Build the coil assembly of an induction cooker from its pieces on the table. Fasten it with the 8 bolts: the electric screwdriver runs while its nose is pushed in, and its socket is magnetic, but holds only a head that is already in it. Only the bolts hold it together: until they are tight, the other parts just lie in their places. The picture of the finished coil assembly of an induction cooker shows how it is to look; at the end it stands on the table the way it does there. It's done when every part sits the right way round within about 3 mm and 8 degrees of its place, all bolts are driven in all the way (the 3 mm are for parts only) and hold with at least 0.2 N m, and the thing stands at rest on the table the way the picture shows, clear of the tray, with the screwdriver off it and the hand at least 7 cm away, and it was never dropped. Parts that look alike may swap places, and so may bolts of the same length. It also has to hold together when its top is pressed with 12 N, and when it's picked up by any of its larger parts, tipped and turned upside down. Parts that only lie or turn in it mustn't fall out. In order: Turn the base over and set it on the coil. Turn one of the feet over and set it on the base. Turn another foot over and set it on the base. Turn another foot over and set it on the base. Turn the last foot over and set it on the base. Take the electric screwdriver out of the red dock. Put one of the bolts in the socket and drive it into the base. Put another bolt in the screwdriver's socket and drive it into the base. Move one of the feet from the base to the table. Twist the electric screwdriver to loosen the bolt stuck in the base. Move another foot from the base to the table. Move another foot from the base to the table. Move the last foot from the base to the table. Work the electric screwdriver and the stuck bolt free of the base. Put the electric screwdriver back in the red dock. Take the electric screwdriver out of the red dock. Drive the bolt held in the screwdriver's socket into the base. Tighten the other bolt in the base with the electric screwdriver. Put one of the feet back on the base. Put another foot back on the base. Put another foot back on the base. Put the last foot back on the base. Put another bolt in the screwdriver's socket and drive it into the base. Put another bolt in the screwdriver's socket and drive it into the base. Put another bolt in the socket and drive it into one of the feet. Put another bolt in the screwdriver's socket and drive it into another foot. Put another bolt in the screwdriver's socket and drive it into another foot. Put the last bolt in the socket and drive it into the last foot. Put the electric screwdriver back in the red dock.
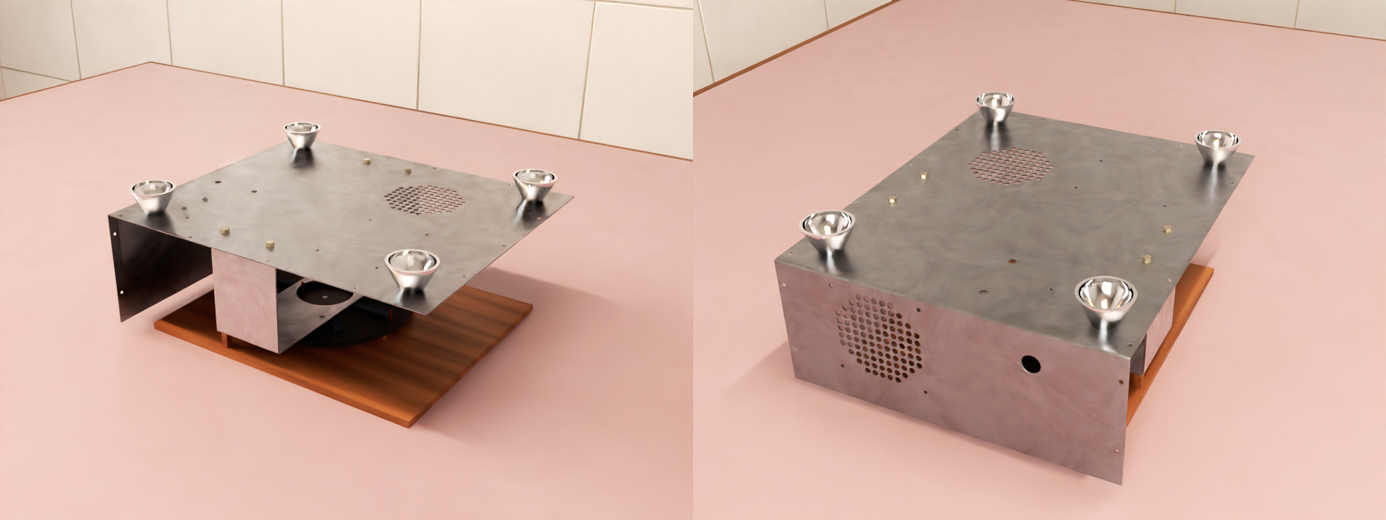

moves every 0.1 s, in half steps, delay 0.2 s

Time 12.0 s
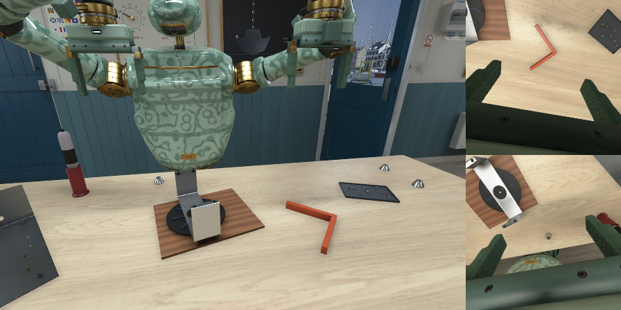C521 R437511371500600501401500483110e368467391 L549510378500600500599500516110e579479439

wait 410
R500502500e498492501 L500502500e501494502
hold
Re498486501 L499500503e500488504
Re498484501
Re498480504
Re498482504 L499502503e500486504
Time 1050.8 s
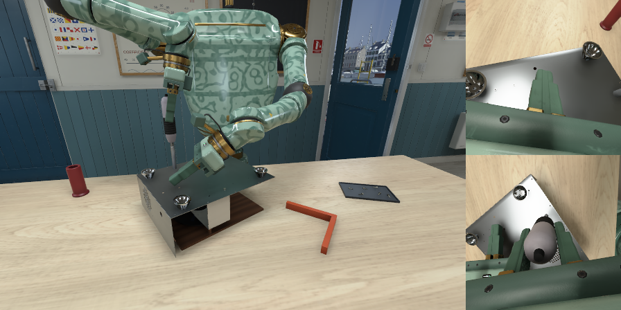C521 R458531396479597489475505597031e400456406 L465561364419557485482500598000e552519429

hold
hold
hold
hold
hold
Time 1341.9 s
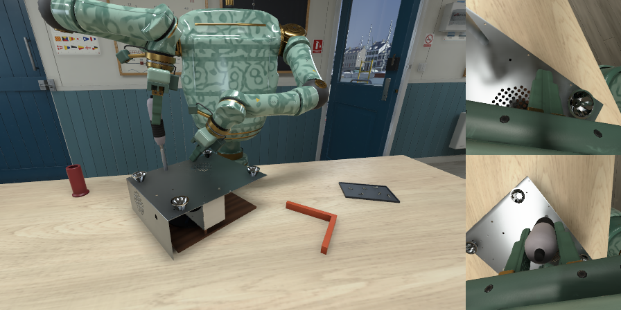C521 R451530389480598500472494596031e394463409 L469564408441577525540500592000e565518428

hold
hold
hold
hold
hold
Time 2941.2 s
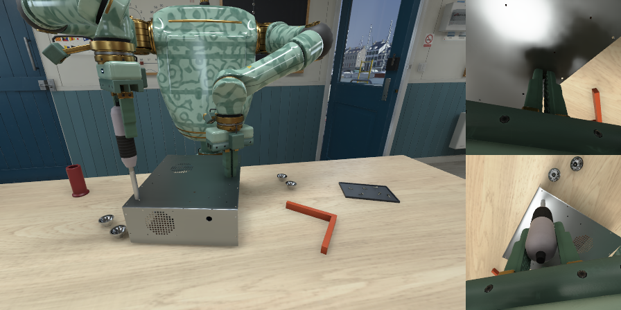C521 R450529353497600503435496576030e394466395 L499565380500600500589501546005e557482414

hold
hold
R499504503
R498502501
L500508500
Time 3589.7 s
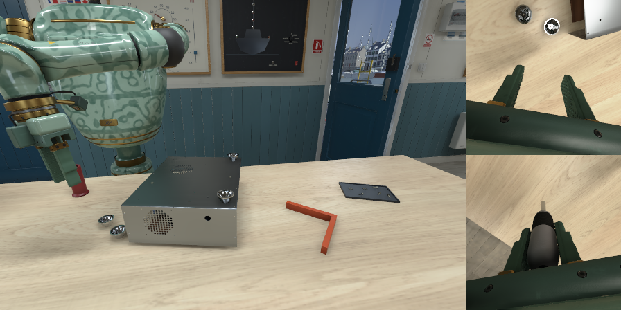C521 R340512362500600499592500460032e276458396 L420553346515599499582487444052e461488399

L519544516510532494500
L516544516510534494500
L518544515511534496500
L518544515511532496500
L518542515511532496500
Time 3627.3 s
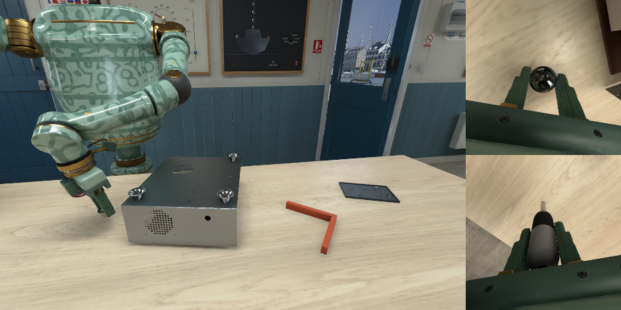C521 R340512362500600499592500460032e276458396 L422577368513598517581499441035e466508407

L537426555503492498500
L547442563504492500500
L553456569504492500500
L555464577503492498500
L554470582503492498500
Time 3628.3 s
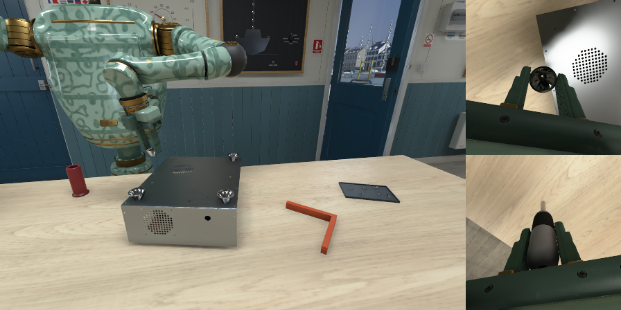C521 R340512362500600499592500460032e276458396 L447553405512597519589498454035e505490426

L518530531
L508530514
L503528505
L501518502
hold
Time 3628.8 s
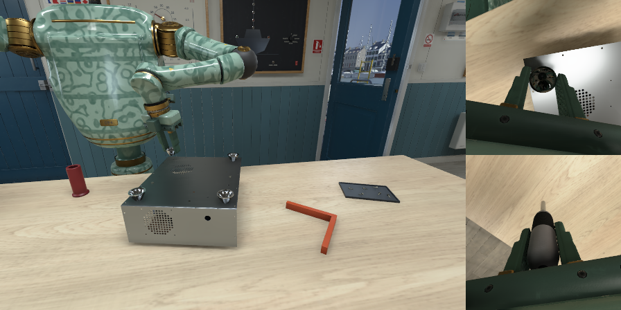C521 R340512362500600499592500460032e276458396 L452561413512597521590498457035e509495435

hold
hold
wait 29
L501500502
L502502503
hold
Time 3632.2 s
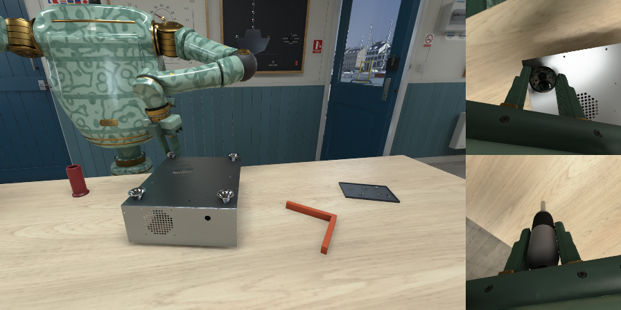C521 R340512362500600499592500460032e276458396 L453562413512597520590498457035e509495435

L501502502
L500502500
L500502500
hold
hold
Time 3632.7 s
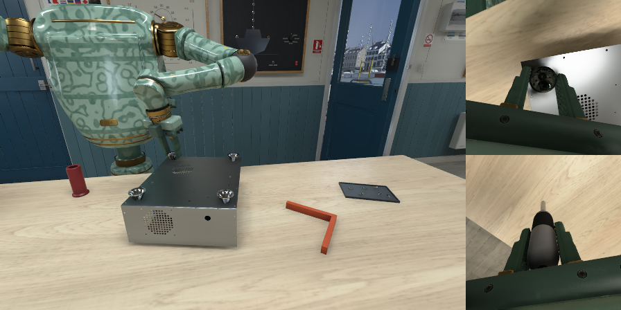C521 R340512362500600499592500460032e276458396 L453563413512597520590498457035e509496435

hold
hold
Le500490493
hold
hold
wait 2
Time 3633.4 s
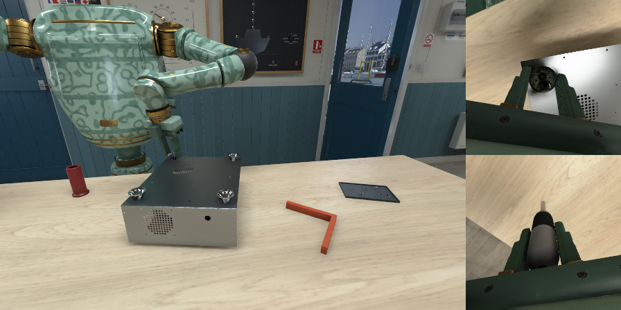C521 R340512362500600499592500460032e276458396 L453563413512597520590498457035e509494434

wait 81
L499500503500500500517
hold
hold
L500492500
L500482500
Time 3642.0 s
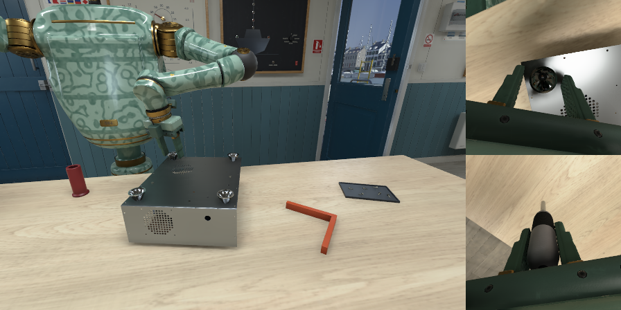C521 R340512362500600499592500460032e276458396 L453563413512597520590498457052e509495434

L501468502
L501454502
L500444500
L499438498
L502448499
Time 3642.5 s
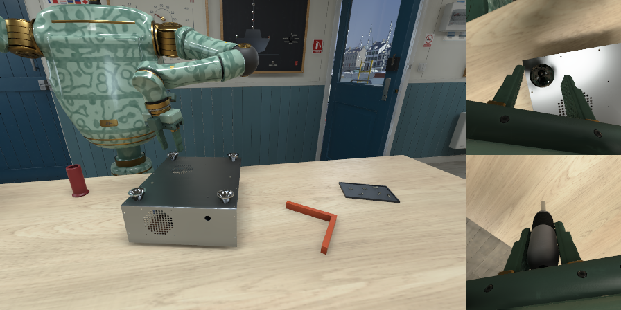C521 R340512362500600499592500460032e276458396 L453554413511597520590498457052e510488434

L503464501
L501480502
hold
hold
hold
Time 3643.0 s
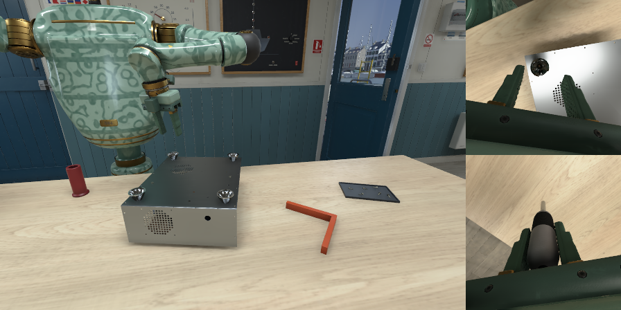C521 R340512362500600499592500460032e276458396 L453544413512597520590498457052e511483433

hold
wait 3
B500502500
B500507500
B500512500
B500517500
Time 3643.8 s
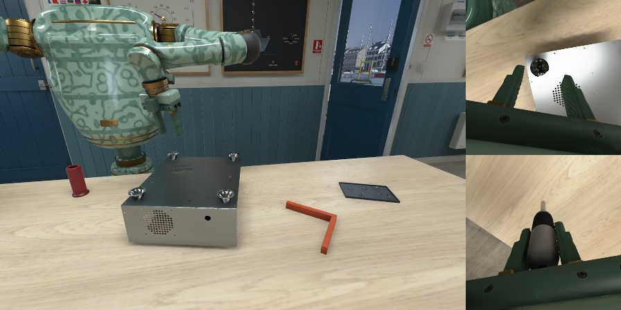C521 R341512362500600499592500460032e277458396 L454544413512597521590498457052e513483433

B500521501
L501498502 B500526501
B500530500
B500534500
B500539501
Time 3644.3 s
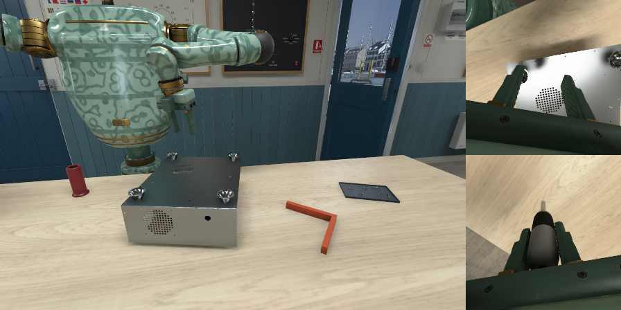C521 R356512365500600499592500460032e290458398 L469544415512597520590498457052e525483435

B500543501
B500545501
B500549501
B500552500
B500554500
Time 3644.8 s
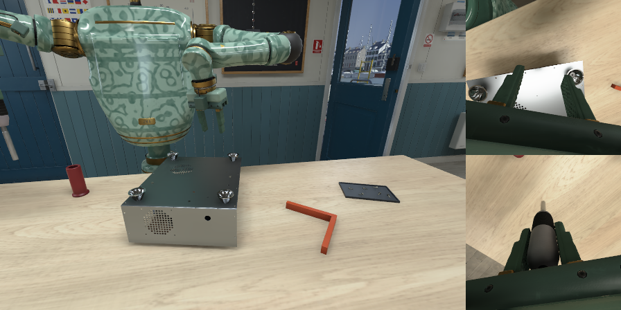C521 R381512368500600499592500460032e314458401 L494544420512597521590498457052e549483440

B500557501
B500558501
B500560501
B500560501
B500561501
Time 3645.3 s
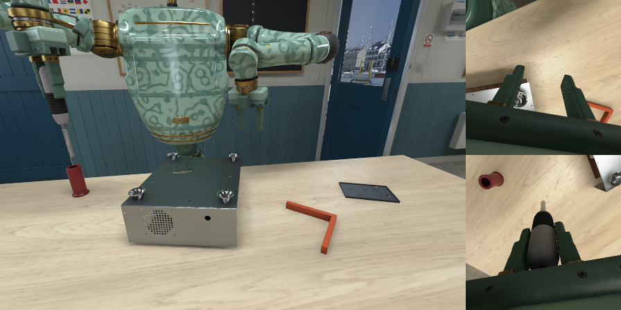C521 R413512374500600499592500461032e345458406 L526544425511597521591498458052e581483445

B500561501
B500561501
B500560501
B500559501
B500557501
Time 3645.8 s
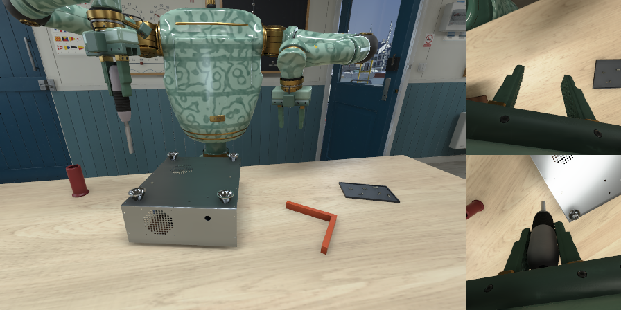C521 R444512379500600499592500461032e379458412 L556544430511597521591498458052e614483451

B500555501
B500553501
B500550501
B499547501
B499545501
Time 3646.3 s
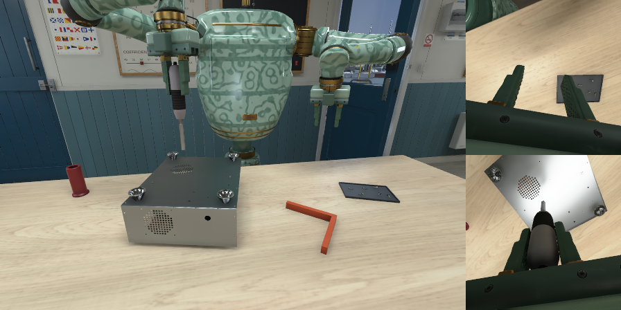C521 R477512384500600499592500461032e409458416 L589544436511597521591498458052e644483457

B500542500
B500538500
B500534501
B500529501
B500525500
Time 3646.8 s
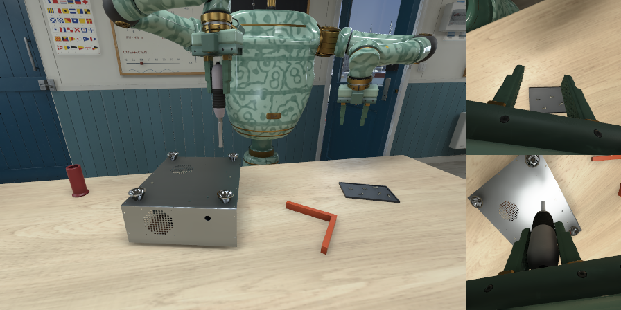C521 R498512388500600499592500462032e431458420 L610544440511597521591498458052e666483461

B500520500
B500515500
B500510500
B500505500
hold
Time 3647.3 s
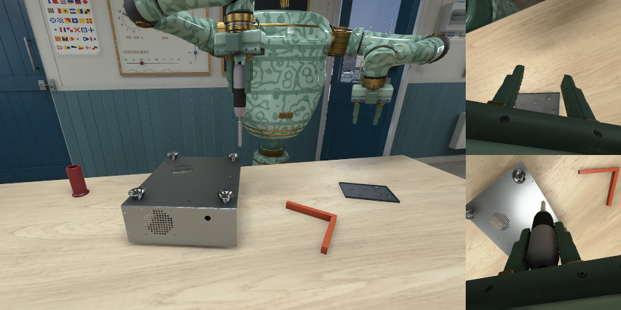C521 R507512389500600499592500462032e441458422 L619544442511597521591498458052e676483463

hold
hold
hold
hold
hold
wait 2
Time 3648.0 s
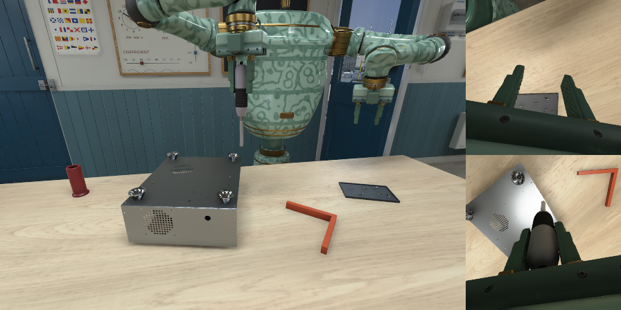C521 R507512389500600499592500462032e442458422 L619544442511597521591498458052e677483463

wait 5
L500500500500500500460
L500504496499496498460
L499508491497488499460
L497514483495480499488
L497518476493474497500
L495522473492468495500
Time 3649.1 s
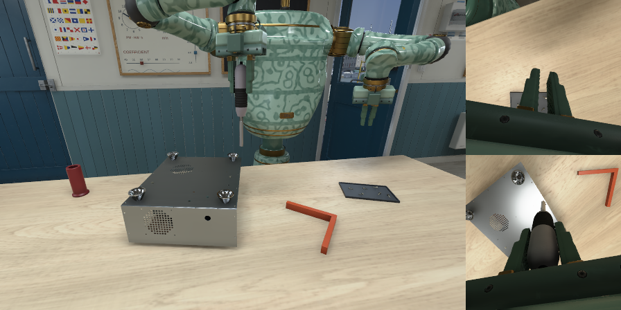C521 R507512389500600499592500462032e442458422 L618547439510598519595496469010e676483462

L493524469491464496500
L493524469491464496500
L493524469491464496500
L491524470492464498500
L491524470492464498500
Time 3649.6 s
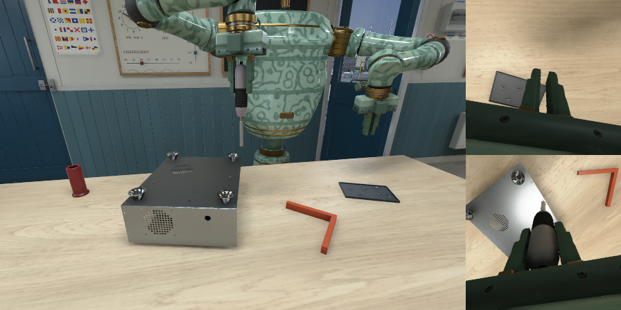C521 R507512389500600499592500462032e442458422 L617554430508598515600491503010e673486459

L493524469492464498500
L495526468492464498500
L493526469492464498500
L491526470490466499500
L493524469490464499500
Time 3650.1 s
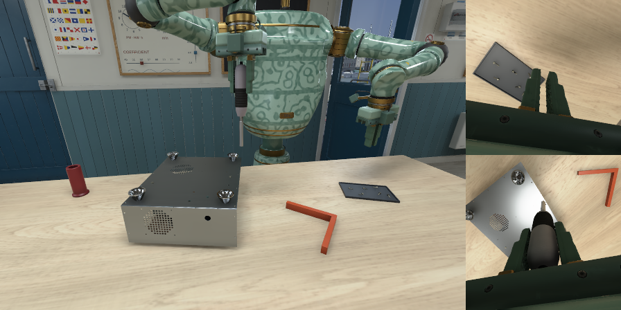C521 R507512389500600499592500462032e442458422 L615560422506599512593490535010e670490455

L493524469493464500500
L494524474493464500500
L495526475493464500500
L496528477494464501500
L497530479494464501500
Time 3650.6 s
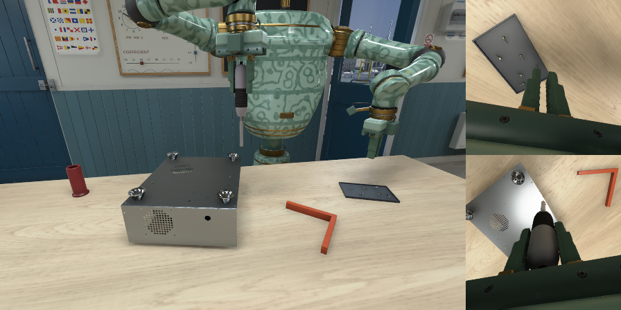C521 R507512389500600499592500462032e442458422 L613568414504600507575492565010e666494453

L498532480494464501500
L497534483494464501500
L496534486492464502500
L496538489494466501500
L496540489494472501500
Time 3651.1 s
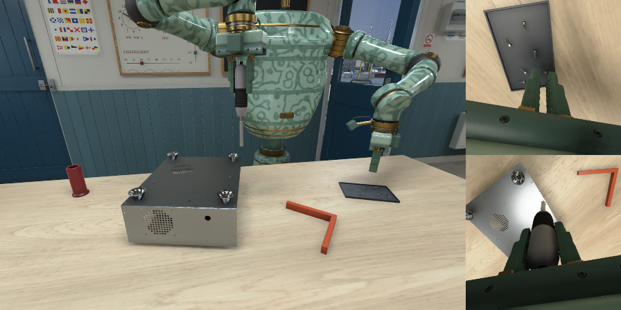C521 R507512389500600499592500462032e442458422 L612577409501600502548497588010e663499452

L498542492496478500500
L500538496498488501500
L500528500
L501514502
hold
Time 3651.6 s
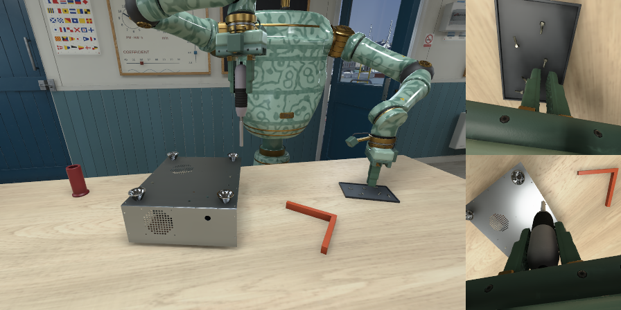C521 R507512389500600499592500462032e442458422 L612588407500600500533500595010e660505453

hold
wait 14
L498502501
L494508501
L494510501
L498510501
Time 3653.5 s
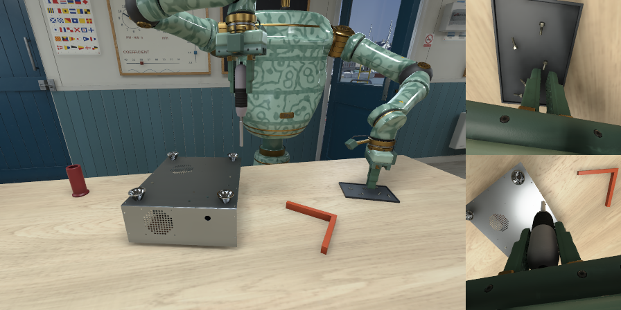C521 R507512389500600499592500462032e442458422 L611590407500600500533500594010e659506453

L500508500
L500506500
L501504502
L501502502500500500497
hold
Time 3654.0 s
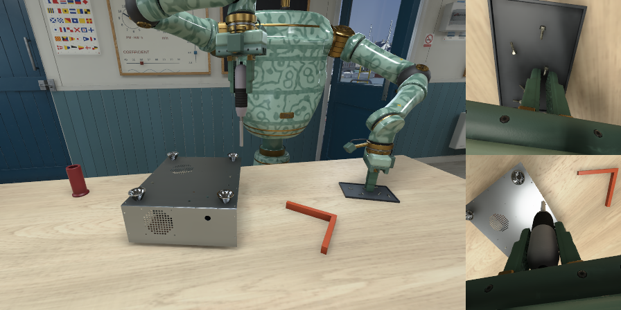C521 R507512389500600499592500462032e442458422 L611591406500600500533500594010e659507453

hold
L501502502500500500497
hold
hold
hold
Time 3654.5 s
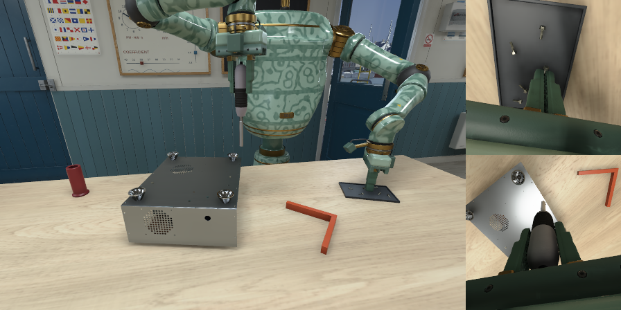C521 R507512389500600499592500462032e442458422 L611591406500600500533500594002e659507453

hold
L501502502500500500506
Le499526517
hold
hold
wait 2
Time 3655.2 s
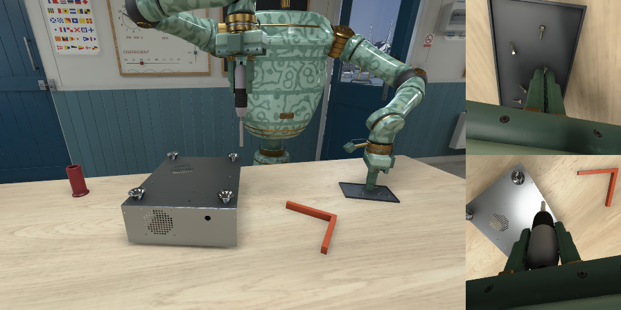C521 R507512389500600499592500462032e442458422 L611591406500600500533500594002e658510455

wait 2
L499500503500498500490
R507500503499500498500 L499494503
R515502505500498496500 L497482502
R527508507500494488500 L490472499500498507500
R541516510500492484500 L479470496501494518500
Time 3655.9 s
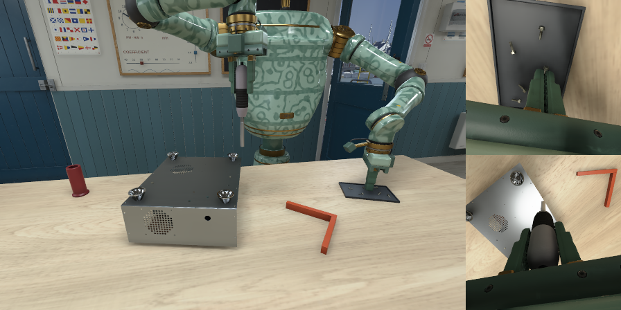C521 R508513390501600499593498462032e442459421 L611590407500600500532500595002e659510455

R559526516498490478500 L471472494502490527500
R575530520497486472500 L464474491502488531500
R581532522496486470500 L461476493505486532500
R583532522495486468500 L459476494505486532500
R584532524494484466500 L458476492505486532500
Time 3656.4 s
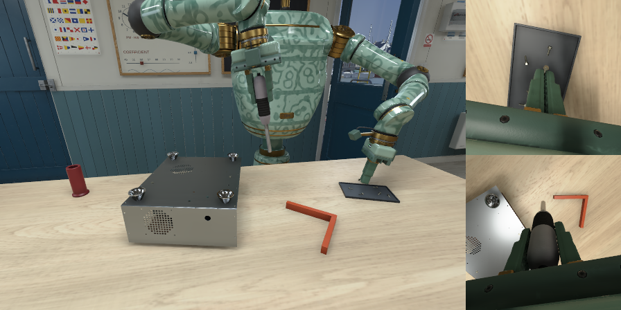C521 R527521394526597499593475473032e444468419 L601582405474596501521505598002e661509457

R584532524492484467500 L455474492505488532500
R583532522493486469500 L456474493506488534500
R581530522493488469500e521546492 L459474494508488533500
R571526518491490473500 L464476494507490531500
R560522518491492477500 L467478492508490528500
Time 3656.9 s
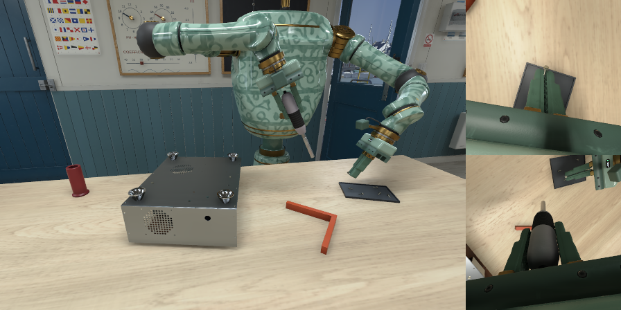C521 R548530400551586498585450486032e449481416 L591576403448585502509503600002e661511458

R542520512495494484500 L476484496506492522500
R525518503 L485488498503496512500
R512512500 L493492500501498506500
L497496502
hold
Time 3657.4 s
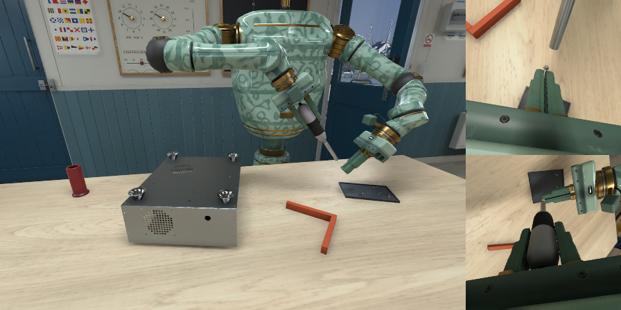C521 R558536402560580498580440492032e454489415 L585571401434575502502500600002e660514459

hold
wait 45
R501500502
R504502500
R506506499
R509508499
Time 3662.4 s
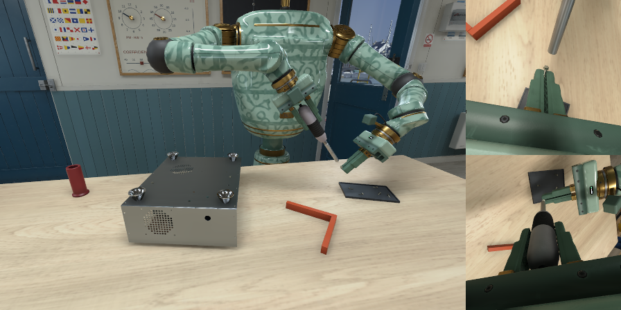C521 R559536402560580498580440492032e454489414 L585571401434575502503500600002e660514459

R509510499
R507508500
R505506501
R505504501
R505504501
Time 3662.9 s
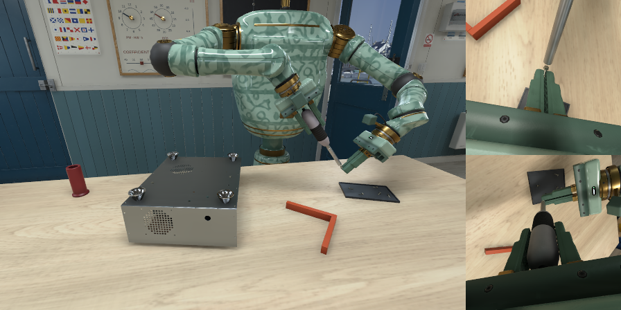C521 R561539402560580498580440492032e456491414 L585571401434575502503500600002e660514459

R503502501
R501500502
R501500502
R503500501
R503500501 L500498500
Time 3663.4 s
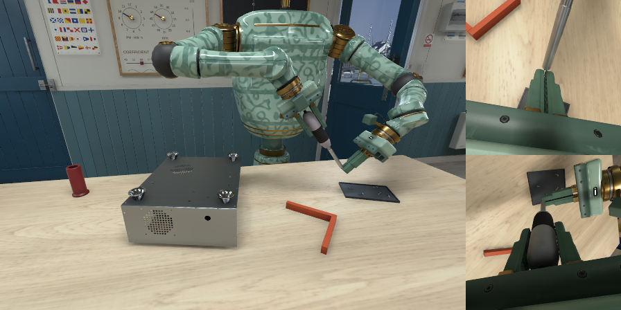C521 R562540402560580498580440492032e457492414 L585571401434575502503500600002e660514459

hold
hold
hold
hold
R501500502
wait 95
L498498501500500500514
L498498501500500500508
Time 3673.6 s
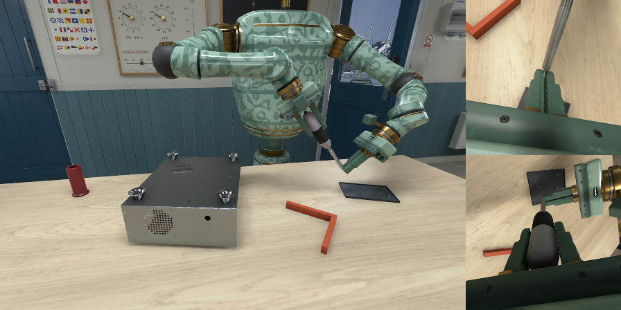C521 R562541402560580497580440492032e458492413 L585572401434575502503500600002e660514459

hold
hold
R496492500 L505498501
R489482502 L513494502499500498500
R477474497500500500500 L518496503498502492500
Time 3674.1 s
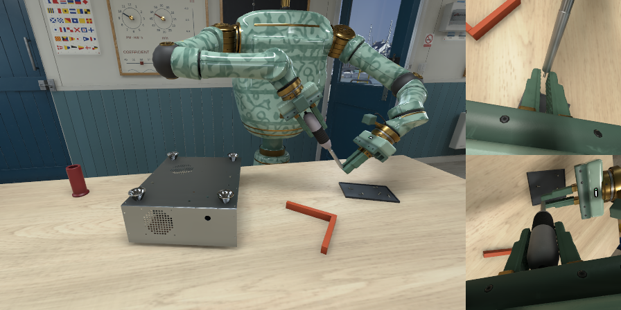C521 R562540402560580498580440492032e457492414 L585571401434575502503500600009e660513459

R461468489500500504500 L521504508494506482500
R442470477501500513500 L520512509494508474500
R425476464501500521500 L520516509493510469500
R417480454501500525500 L518518510493510469500
R410476451500500528500 L518520510494510466500
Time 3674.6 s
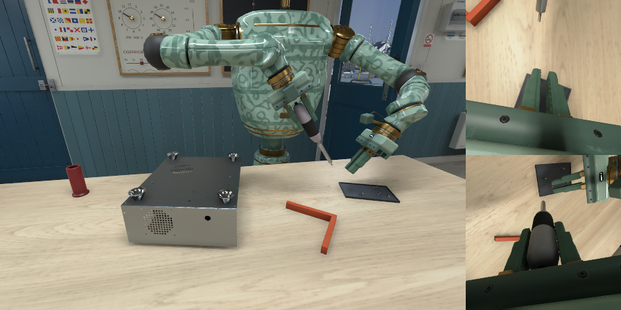C521 R549534397552585498585448492032e450484416 L591573403449586501509503600009e662510458

R407472450501500529500 L520520509494512466500
R406474452501500529500 L518520510495512468500
R406476452500500528500 L520522509497510467500
R405478450500500528500 L520522509496512465500
R406478452500500528500 L519522508497512467500
